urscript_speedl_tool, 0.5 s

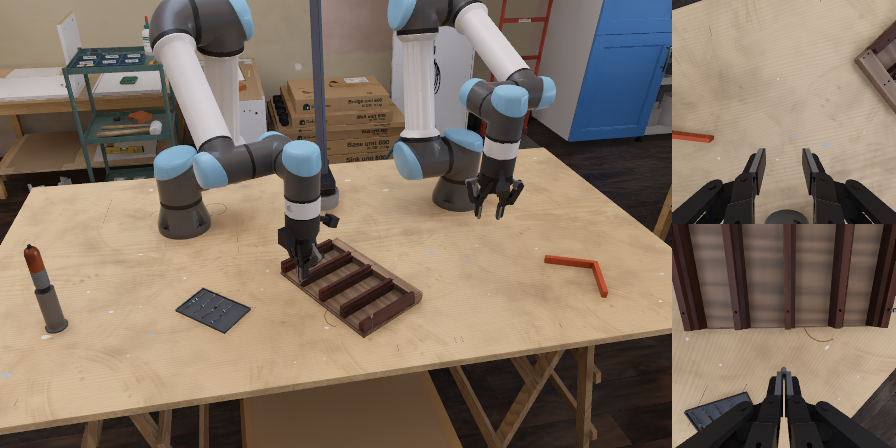R -67 737 986, -1 100 -2, 65 -1 -76, 2. L 379 666 1139, 0 100 0, -100 0 6, 40. Camera 1615, 1 53 85, 100 -1 0

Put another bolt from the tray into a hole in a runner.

speedl(in_tool([0.179, 0.149, -0.018, -0.20, 1.02, 0.70]), a=5) # right
rq_move(255) # right
speedl(in_tool([0.000, -0.001, 0.000, 0.00, 0.00, 0.00]), a=5) # left
rq_move(135) # left
